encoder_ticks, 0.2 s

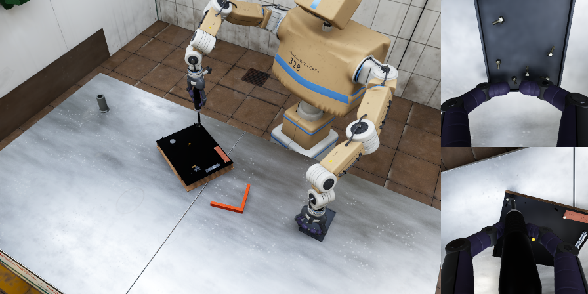R joints 118 17 -122 68 -77 32 44, 489 -255 196, 0 1 -100, -5 100 1, 22, tips 0 -19 145, 0 20 146. L joints 89 28 -117 40 -69 19 33, 498 416 10, 0 0 -100, -30 95 0, 10, tips 0 14 130, 0 -13 130. Torso joints 448. Base. Camera 1196 727 1270, -43 -50 -75, -76 65 0
3394,2244,662,2819,1166,2414,2550,22,0,-19,145,0,20,146,3059,2369,722,2500,1265,2268,2428,10,0,14,130,0,-13,130,448,0,0,2048

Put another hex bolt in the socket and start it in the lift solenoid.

3395,2244,662,2819,1166,2415,2549,7,0,10,130,0,-20,124,3050,2369,725,2498,1273,2263,2430,10,0,14,130,0,-14,130,448,0,0,2048
